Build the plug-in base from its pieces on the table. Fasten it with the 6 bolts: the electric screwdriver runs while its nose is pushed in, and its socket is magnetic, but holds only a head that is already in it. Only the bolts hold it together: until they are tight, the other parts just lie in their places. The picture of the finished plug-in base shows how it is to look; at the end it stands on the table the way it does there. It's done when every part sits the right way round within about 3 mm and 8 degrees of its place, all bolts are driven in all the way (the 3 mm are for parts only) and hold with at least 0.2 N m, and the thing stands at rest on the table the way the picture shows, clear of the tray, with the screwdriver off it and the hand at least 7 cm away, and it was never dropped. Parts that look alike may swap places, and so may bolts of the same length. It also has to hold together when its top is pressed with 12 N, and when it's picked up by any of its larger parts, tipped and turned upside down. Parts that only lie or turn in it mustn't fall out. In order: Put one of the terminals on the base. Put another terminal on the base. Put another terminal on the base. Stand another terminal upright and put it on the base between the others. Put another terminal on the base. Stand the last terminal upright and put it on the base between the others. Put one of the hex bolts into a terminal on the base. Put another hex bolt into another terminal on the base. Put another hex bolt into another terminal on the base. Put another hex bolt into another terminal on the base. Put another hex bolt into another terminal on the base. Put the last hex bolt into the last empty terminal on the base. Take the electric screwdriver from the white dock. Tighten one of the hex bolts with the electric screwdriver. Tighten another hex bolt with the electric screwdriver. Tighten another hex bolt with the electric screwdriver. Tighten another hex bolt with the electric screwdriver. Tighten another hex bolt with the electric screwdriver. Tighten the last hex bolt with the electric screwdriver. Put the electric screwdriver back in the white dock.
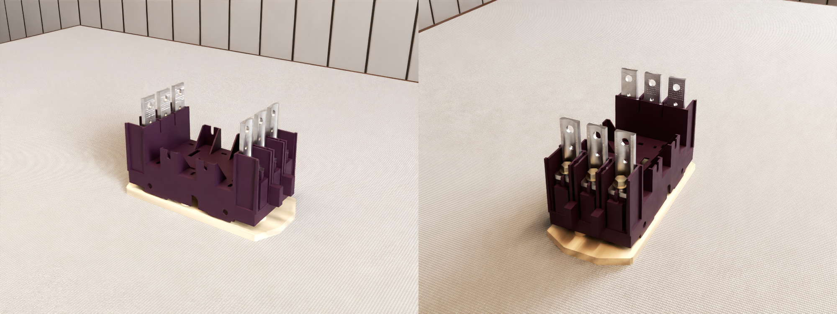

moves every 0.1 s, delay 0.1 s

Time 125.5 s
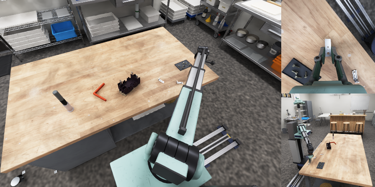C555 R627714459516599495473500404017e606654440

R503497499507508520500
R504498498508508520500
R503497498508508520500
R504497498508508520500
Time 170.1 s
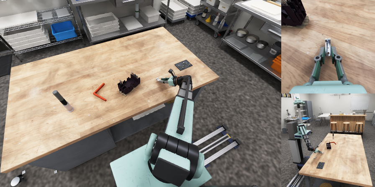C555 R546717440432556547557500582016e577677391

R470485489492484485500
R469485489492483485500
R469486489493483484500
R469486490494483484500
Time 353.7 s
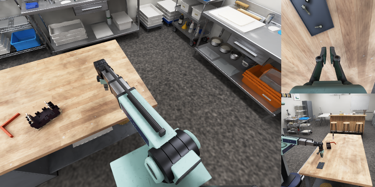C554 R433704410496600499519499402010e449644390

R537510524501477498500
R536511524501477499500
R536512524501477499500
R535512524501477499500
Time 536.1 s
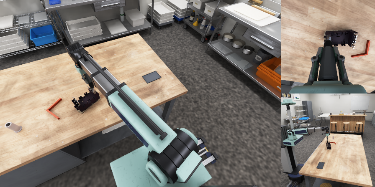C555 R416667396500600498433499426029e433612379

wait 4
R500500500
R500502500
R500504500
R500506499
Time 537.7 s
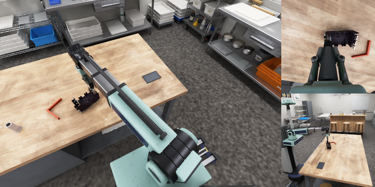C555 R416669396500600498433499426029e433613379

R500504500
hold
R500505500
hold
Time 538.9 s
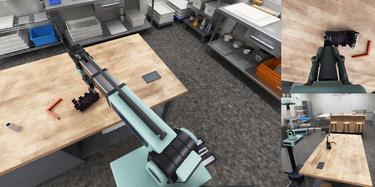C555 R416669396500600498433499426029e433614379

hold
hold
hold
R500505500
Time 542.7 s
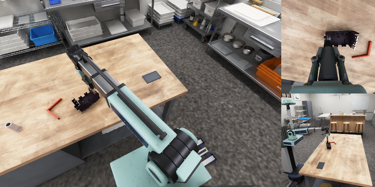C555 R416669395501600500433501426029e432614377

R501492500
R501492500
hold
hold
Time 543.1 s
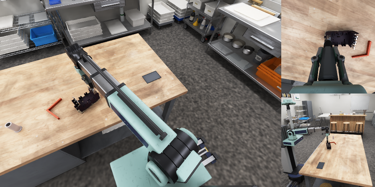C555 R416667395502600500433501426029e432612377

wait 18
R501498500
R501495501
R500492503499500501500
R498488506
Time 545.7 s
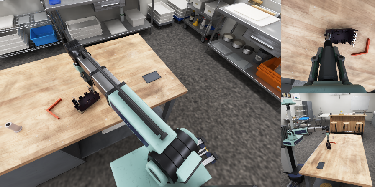C555 R413664399501600499433500426029e429609382

R494508503
R498506501
R500504501
R502501502
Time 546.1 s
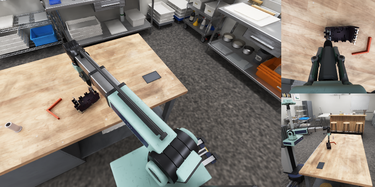C555 R411666400501600499433500426029e428611382

R501502503
R500502503
R498502502
R496502501
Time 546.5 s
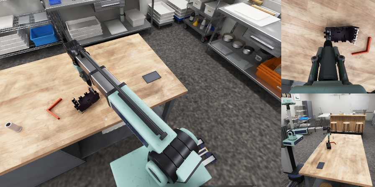C555 R411666401501600498433499426029e428611384

R496502500
R497502499
R498501498
R499501497
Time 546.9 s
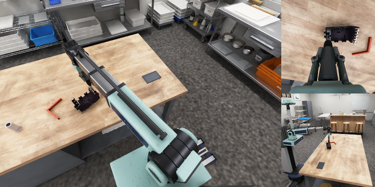C555 R411666401502600498433500426029e426611383

R500502497
R502502497
R502502499
R503502500
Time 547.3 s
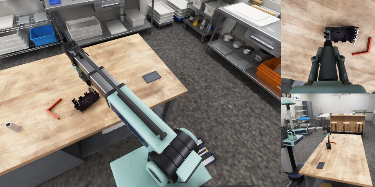C555 R411666400501600499433500426029e427611382

R503502501
R503502502
R502502503
R501501503
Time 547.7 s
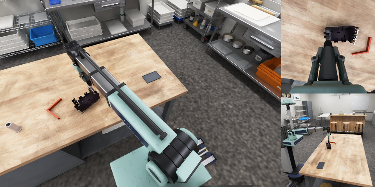C555 R412666400500600499433499426029e429612383

R499501503
R498501503
R498502501
R498502499
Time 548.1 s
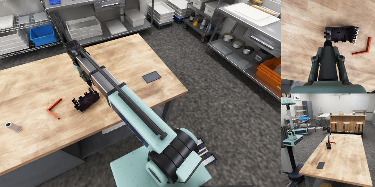C555 R412666401501600498433499426029e428612383

R499501498
hold
hold
hold
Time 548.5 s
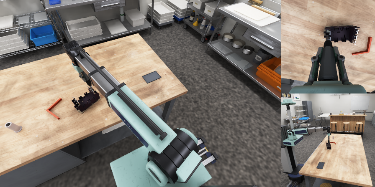C555 R411667400501600499433500426029e428612382

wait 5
R500500500
R500503500
R500505500
R500506499
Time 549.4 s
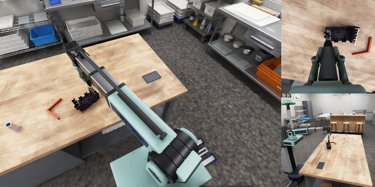C555 R411667400500600499433500426029e428612382

R500507499
R500505500
hold
hold
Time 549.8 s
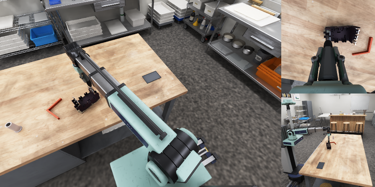C555 R411668400500600499433500426029e428613382

R500505500
hold
hold
hold
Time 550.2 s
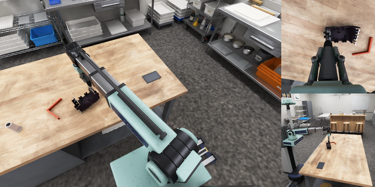C555 R411668400500600499433500426029e427613382

hold
R501505500
hold
hold
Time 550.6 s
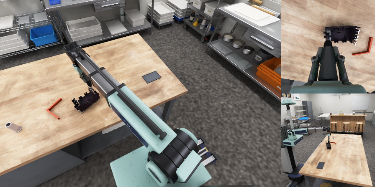C555 R411669400500600499433500426029e428613382

R500504500
hold
R500505500
hold
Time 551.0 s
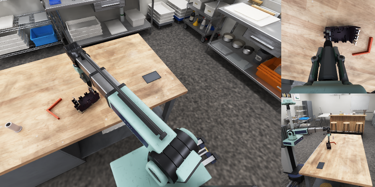C555 R411669400500600499433499426029e428614382

hold
hold
R500505500
hold
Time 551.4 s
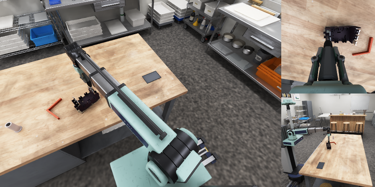C555 R411669400500600499433499426029e428614382

hold
hold
R500505500
hold
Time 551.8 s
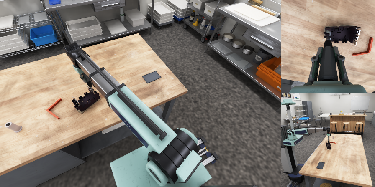C555 R411670400500600499433500426029e428614382

hold
hold
R500505500
hold
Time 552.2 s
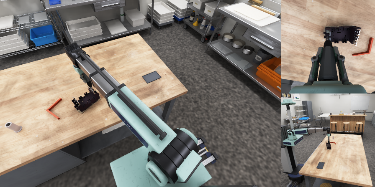C555 R411670400500600499433500425029e427615382

hold
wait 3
R500505500
hold
hold
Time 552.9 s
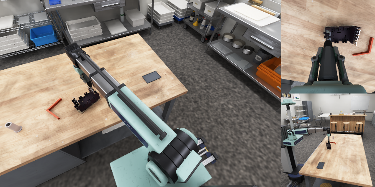C555 R411670400500600499433500426029e427615382

hold
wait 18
R500504500
R499501499501500499500
R498497498502500498500
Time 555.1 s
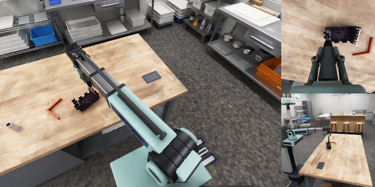C555 R411670400500600499433500426029e427615382

R498495498
R499494499
R500494500
R501492500
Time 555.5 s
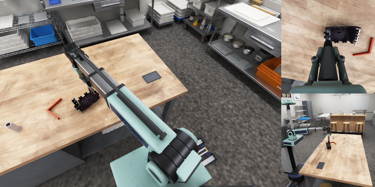C555 R411669399502600501433502426029e427613381

hold
hold
R500498500
hold
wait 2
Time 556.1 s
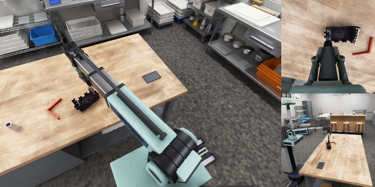C555 R411667400502600501433502426029e427612381

hold
hold
hold
hold
hold
hold
hold
hold
hold
hold
hold
hold
hold
hold
hold
hold
hold
hold
hold
hold
hold
hold
hold
hold
hold
hold
hold
R500499500
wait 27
R501497500
R501495501499500500500
R500491503499500501500
R498488506
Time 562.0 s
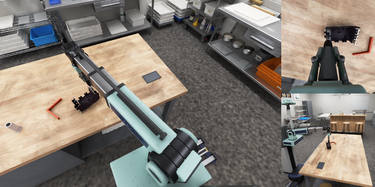C555 R411666400502600501433502426029e427612381

R494489509499501501500
R489493512
R487500512
R489506508
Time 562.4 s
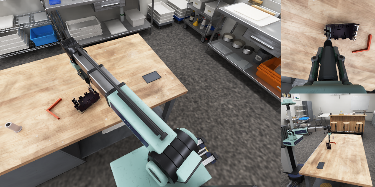C555 R408664404501600499433500426029e424609386

R493508503
R497507500
R500504501
R502501502
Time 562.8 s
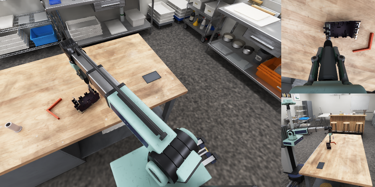C555 R406666404501600500432500426029e422611386

R501501503
hold
R498501501
R497501500
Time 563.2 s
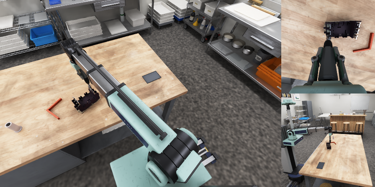C555 R406666405501600499433500426029e422611387

R496501499
R496501498
R497501497
R499501496
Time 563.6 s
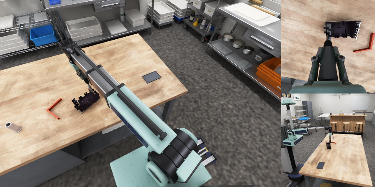C555 R405666405502600499432501426029e421611387

R501501496
R502502497
R503502498
R503501499
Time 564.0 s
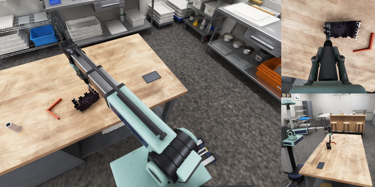C555 R406666404501600501432501426029e422611386

R503501500
R503500501
R502501503
R501501503
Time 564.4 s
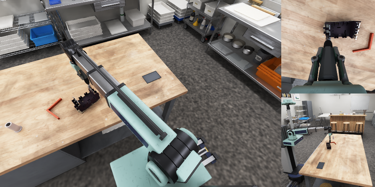C555 R407667404500600500433500426029e423611386

R499500503
R498499503
R497499501
R498499499
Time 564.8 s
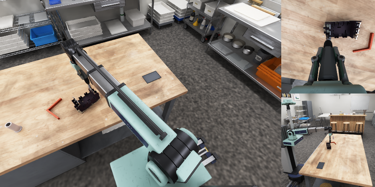C555 R406667405501600499433499426029e423612387

R499499497
hold
hold
hold
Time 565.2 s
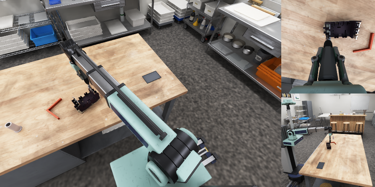C555 R406667404501600500432500426029e422612386

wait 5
R500499500
R500502500
R500504500
R500506500
R500507500
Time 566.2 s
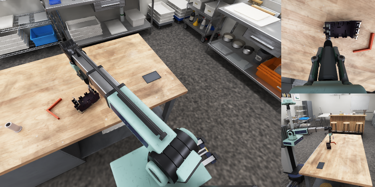C555 R406667404501600500432500426029e422612386

R500506500
hold
hold
R500504500
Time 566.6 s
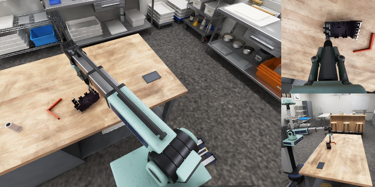C555 R406668405501600500433500426029e422613386

R500505500
hold
hold
R500505500
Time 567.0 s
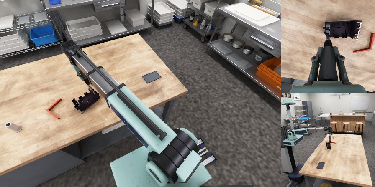C555 R406669405501600500433500426029e422613386

hold
hold
hold
R500505500
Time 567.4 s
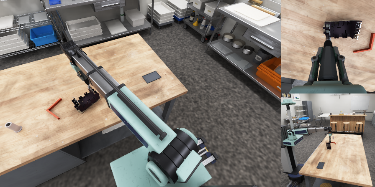C555 R406669405501600500433500426029e422614386

hold
hold
hold
R500505500
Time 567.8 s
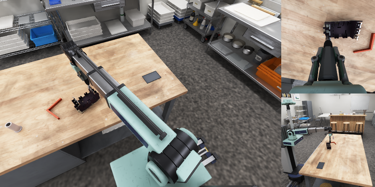C555 R406669405501600500433500426029e422614386

hold
hold
hold
R500505500
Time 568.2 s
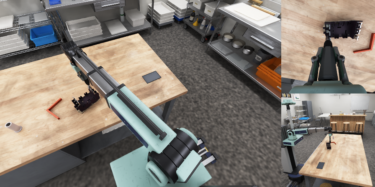C555 R406669405501600500433500426029e422614386

hold
hold
hold
R500504500
